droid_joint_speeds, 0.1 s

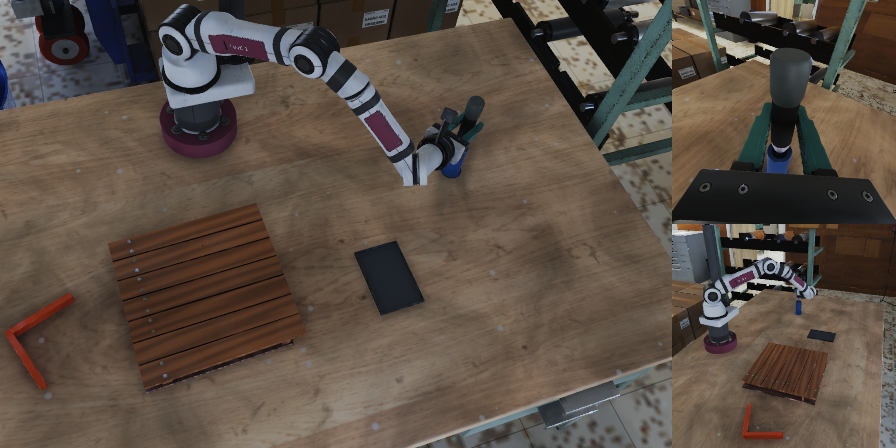R joints -41 64 68 57 86 25, 258 530 157, -52 80 -29, 84 55 1, 29. Camera 1003 -117 1210, -47 24 -85, 32 94 8

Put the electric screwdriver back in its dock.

[0.00, 0.11, -0.04, 0.03, -0.01, -0.06, 1.00]
